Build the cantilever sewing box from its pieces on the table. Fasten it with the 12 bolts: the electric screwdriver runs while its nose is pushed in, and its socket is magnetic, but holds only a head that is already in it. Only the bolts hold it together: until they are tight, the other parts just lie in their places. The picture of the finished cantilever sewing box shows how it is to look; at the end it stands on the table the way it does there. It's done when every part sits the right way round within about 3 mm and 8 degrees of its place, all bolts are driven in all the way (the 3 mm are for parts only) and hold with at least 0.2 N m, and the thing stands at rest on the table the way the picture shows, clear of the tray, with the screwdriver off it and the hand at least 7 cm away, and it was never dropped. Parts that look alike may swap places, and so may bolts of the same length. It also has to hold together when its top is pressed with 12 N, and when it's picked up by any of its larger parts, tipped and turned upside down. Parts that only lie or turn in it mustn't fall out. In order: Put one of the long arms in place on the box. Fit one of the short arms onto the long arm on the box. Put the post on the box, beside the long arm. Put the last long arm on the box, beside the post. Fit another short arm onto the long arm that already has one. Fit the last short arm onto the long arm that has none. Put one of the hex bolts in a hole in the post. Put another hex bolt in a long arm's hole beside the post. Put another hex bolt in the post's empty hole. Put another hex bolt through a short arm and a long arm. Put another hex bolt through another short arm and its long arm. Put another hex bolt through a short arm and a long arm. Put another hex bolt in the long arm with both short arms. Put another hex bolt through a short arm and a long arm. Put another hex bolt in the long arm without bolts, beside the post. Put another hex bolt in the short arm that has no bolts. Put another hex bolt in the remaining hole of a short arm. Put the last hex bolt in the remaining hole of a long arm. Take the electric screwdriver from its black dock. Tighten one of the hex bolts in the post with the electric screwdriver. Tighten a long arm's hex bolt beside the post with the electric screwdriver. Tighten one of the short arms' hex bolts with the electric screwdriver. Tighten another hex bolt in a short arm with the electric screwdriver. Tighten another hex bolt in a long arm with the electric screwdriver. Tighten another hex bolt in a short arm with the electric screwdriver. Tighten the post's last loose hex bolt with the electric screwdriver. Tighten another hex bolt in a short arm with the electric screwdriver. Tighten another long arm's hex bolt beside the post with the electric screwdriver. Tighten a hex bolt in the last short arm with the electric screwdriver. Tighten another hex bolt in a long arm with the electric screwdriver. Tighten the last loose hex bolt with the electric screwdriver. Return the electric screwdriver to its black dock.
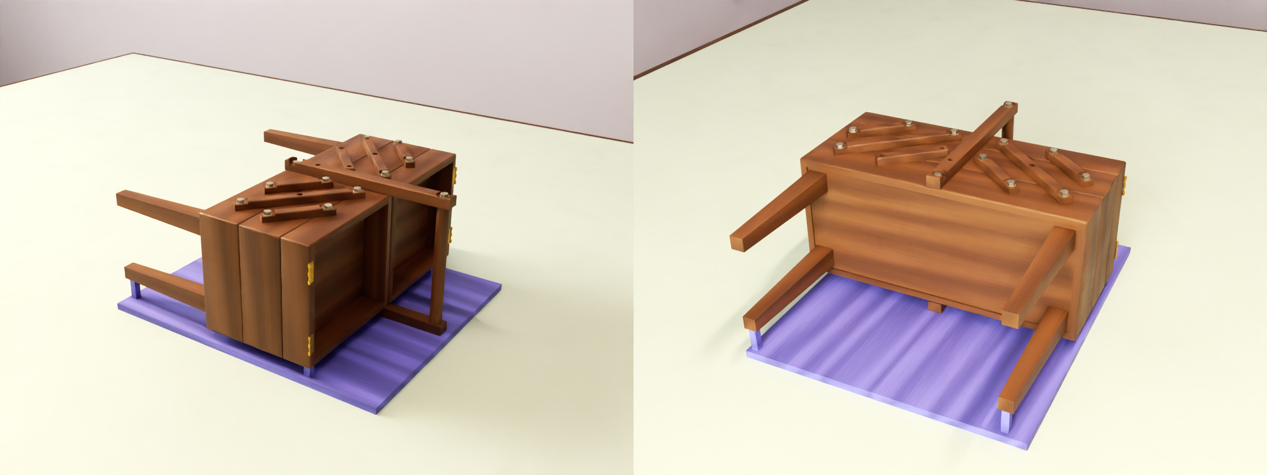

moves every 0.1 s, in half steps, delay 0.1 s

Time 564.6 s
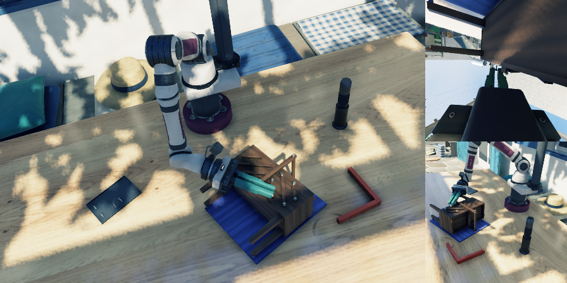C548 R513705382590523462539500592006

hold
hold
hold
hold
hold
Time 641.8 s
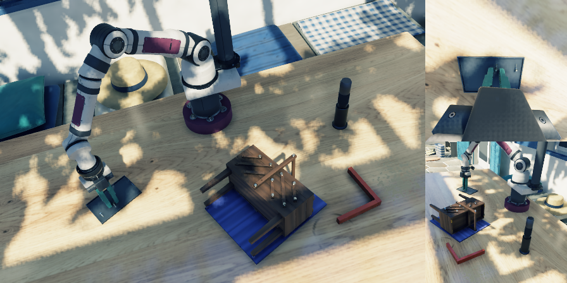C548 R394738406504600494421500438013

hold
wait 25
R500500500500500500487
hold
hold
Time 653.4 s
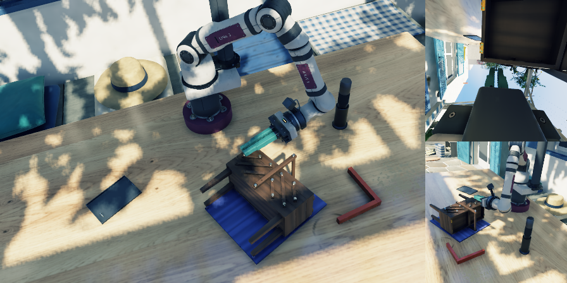C548 R495704418412522459542498409006

R498504498
R500506498
R500506500
hold
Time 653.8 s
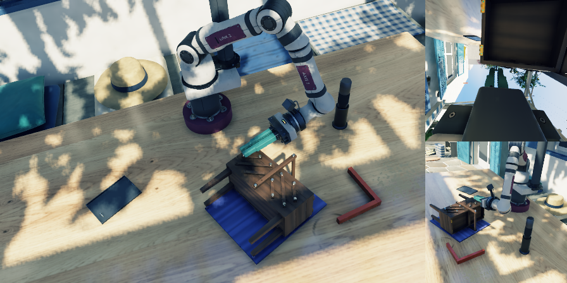C548 R495705418411522459541498409006

hold
hold
hold
hold
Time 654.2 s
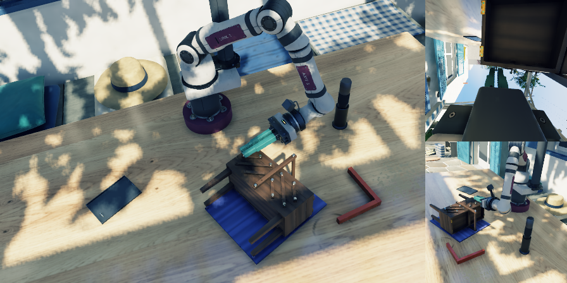C548 R495705418411522459541498409006

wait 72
R500502500
R500504500
R502504500
R500504500
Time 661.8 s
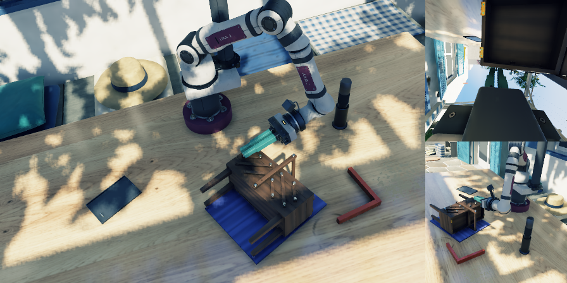C548 R495706418411522459541498409006

R500504500500500500514
R500502500500500500506
hold
hold
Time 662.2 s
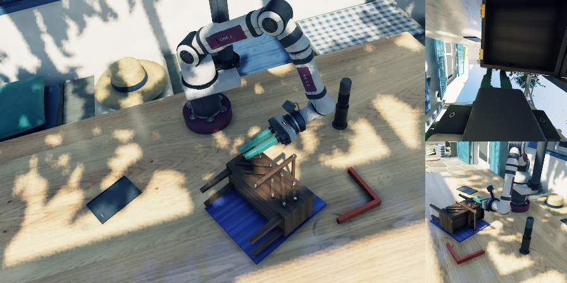C548 R495706418411522459541498409017

hold
hold
R498494500
R494476499500502498500
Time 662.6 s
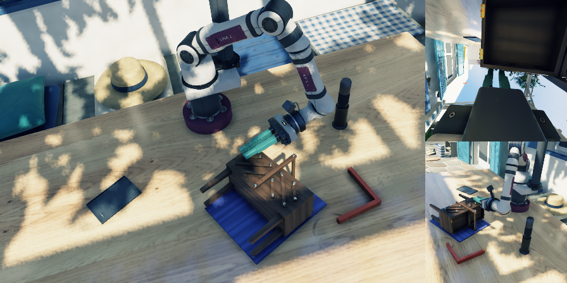C548 R495706418411522459541498409012

R479470492497508492500
R450486476492518479500
R425504465487528469488
R412516460487534463500
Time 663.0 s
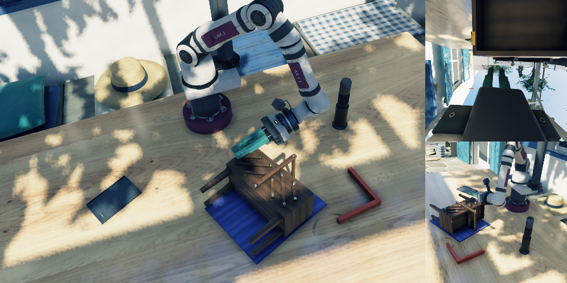C548 R485703413411533469529488405012

R410522460487534463500
R412524462487532463500
R411526466487532463500
R409528470487530463500
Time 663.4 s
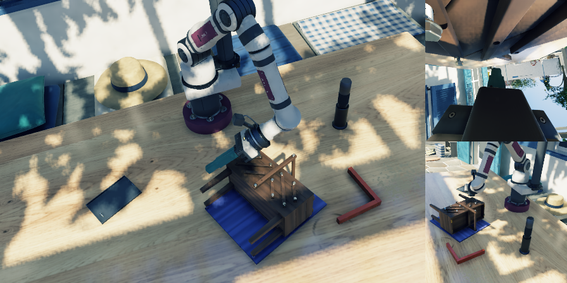C548 R466708405418555487499476403000

R407528472487530465500
R407526474487528465500
R408524476487528465500
R404524480489528467500
